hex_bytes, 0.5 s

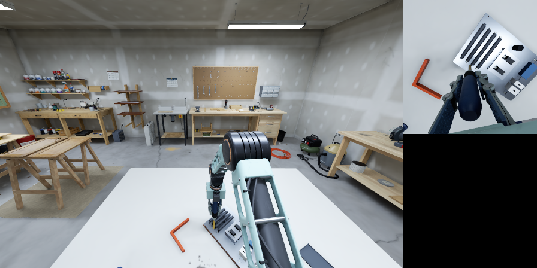R 74 683 537, 0 100 1, 100 0 0, 29. Base. Camera 851, 0 37 93, 100 0 0

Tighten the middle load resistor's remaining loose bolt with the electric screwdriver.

7F6843826800800800E3C800800800
